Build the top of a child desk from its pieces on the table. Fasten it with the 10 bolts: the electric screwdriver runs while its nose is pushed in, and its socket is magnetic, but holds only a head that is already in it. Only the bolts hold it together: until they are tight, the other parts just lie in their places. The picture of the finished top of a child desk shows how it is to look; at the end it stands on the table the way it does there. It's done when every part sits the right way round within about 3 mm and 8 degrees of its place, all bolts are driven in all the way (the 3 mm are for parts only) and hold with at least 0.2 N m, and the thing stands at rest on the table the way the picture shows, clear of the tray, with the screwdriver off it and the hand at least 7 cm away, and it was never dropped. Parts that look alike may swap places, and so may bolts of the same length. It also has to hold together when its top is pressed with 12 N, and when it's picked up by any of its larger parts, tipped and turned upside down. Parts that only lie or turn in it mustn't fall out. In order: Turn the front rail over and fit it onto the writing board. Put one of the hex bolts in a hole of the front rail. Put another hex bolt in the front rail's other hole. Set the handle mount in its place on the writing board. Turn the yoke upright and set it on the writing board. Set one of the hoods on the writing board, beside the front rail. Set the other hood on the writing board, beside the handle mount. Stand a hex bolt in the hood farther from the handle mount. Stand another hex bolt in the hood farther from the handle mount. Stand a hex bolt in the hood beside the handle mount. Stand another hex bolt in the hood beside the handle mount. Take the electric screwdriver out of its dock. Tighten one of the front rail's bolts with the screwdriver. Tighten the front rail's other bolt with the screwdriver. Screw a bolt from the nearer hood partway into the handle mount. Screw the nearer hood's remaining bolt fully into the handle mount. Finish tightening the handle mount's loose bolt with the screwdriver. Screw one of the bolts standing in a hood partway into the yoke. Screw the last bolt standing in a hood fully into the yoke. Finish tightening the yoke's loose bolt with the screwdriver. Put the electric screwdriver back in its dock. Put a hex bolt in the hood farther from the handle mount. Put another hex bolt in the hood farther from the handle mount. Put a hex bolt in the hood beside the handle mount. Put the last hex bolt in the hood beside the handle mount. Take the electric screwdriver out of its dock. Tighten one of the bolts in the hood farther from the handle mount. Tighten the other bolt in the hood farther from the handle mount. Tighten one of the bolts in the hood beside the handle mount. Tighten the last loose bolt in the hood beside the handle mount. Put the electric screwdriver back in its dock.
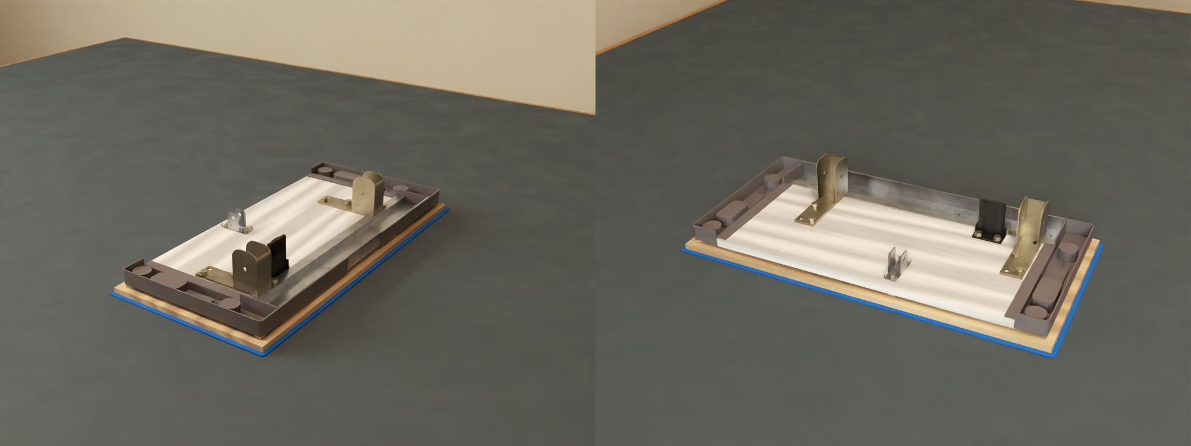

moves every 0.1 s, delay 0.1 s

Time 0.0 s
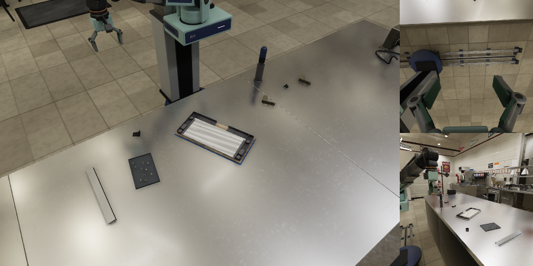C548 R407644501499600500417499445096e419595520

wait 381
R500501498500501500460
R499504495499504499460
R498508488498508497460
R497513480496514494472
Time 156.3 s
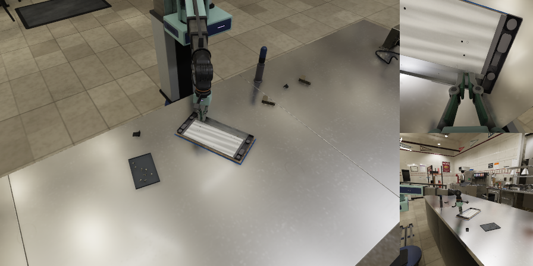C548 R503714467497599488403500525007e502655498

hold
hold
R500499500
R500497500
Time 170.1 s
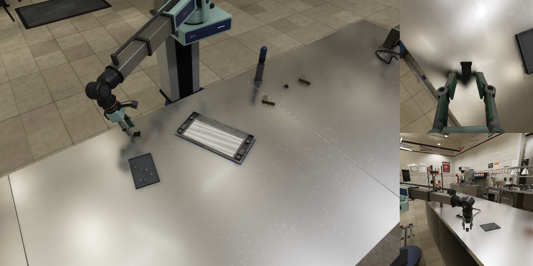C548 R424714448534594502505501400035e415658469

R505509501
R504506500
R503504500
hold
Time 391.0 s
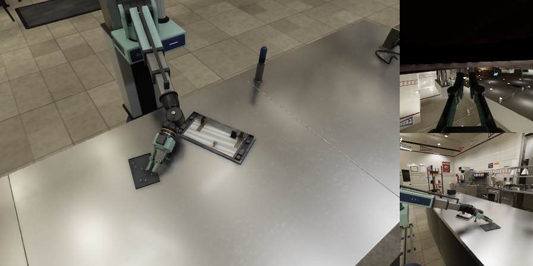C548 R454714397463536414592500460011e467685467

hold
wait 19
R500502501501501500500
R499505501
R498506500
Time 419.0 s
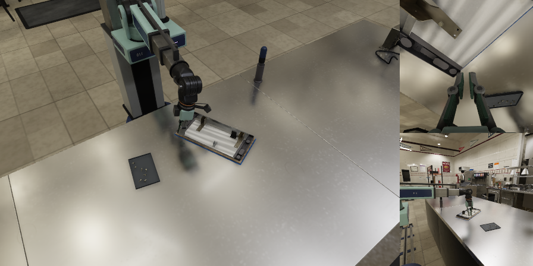C548 R476708439471595489524496403011e481653466

R444498459493504534500
R444499459493504535500
R445501459494504534500
R447503460494505534500
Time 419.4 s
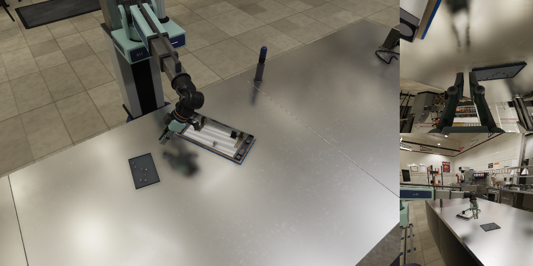C548 R457708425437576484521497402011e482663454

R451506463495504531500
R457509468496504528500
R466512474497503523500
R475513481498502517500
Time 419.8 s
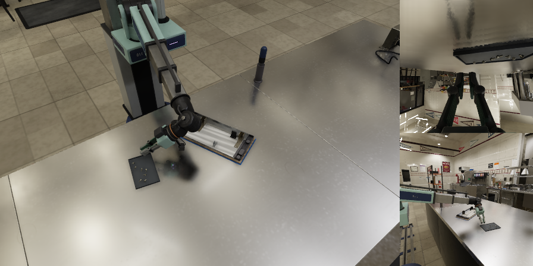C548 R441710413414549485517498401011e480679443

R484512488499501511500
R491510494499500506500
R496507497500500503500
hold
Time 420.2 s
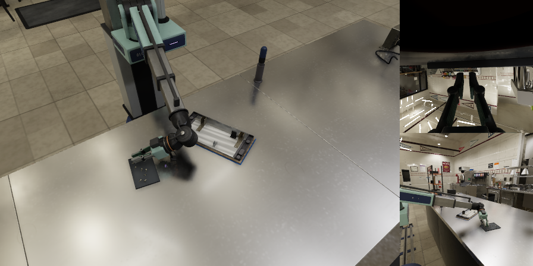C548 R436714409409538485516499401011e479686439

hold
hold
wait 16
R500501500499503500500
R501502499499506500500
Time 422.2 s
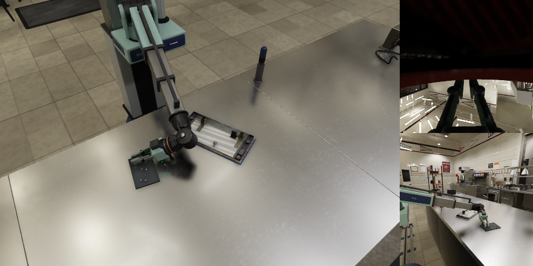C548 R436714409408537486515499401011e479687439

R500504499500506500500
R499505499
R497505500
R497504500
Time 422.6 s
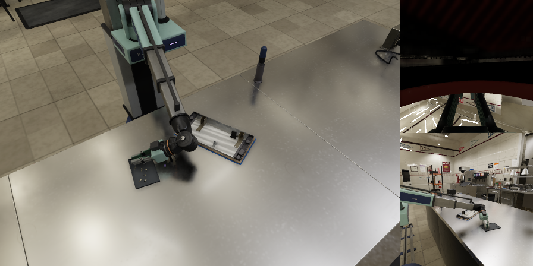C548 R436716408408537491510499400011e479688436

R498503499
R499503499
R499502500
R499502500
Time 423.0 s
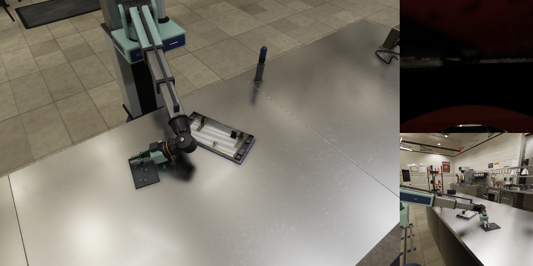C548 R435717408408537491510499400011e479689436

hold
R499502500
hold
R500500500
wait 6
R500500500500500500496
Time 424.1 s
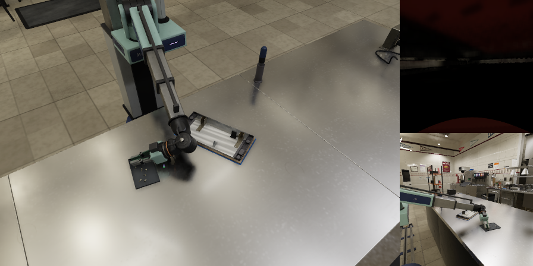C548 R435717408408537491510499400011e479689436

hold
hold
hold
hold
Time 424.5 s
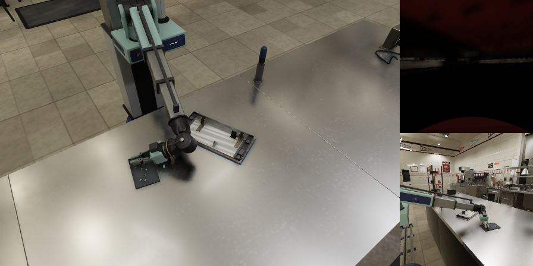C548 R435717408408537491510499400006e479689436

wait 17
R500499500
R501497500
R505495503502499498500
R511493506505498495500
R520491512510495490500
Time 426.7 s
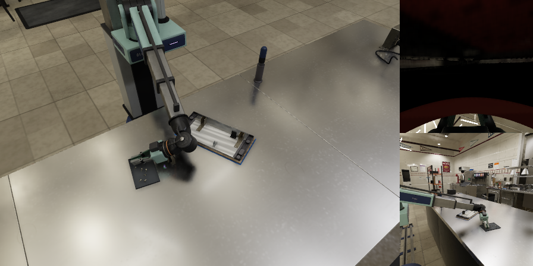C548 R436716409408539491511501401006e479687436

R528490517514493486500
R537491522518490481500
R545492526521487477500
R551493530523484475500
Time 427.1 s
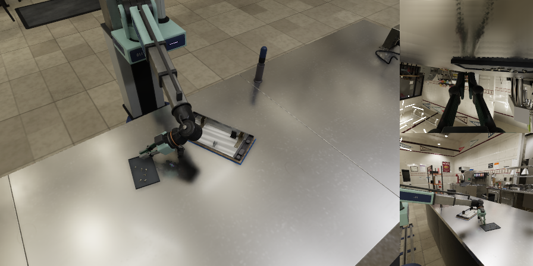C548 R447713416419558491523517404006e484675443

R553493532523482473500
R554494533522480473500
R555494533522478472500
R555494532521476472500
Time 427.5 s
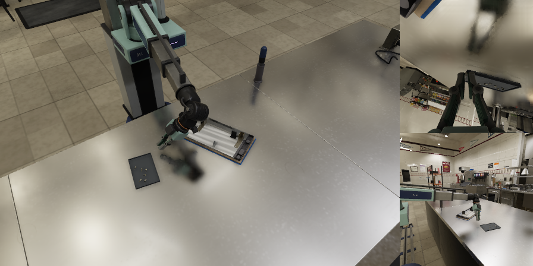C548 R465710427442581494550529419006e487661452

R556493532519475471500
R555494531518475471500
R554494531516475472500
R549496529514476474500
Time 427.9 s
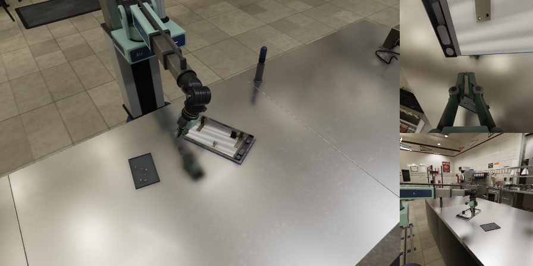C548 R486708438476597502582521447006e488652459

R543498526511479477500
R534501521508483481500
R525503516506488485500
R516505511504492490500
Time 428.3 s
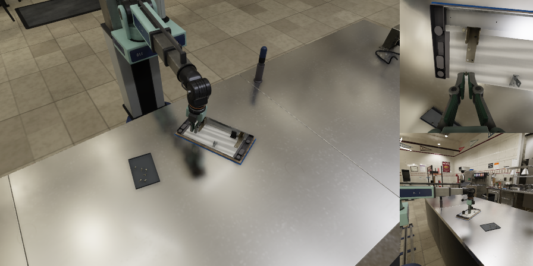C548 R496708445494600508593508465006e488651462

R509505506
R504504503
hold
hold
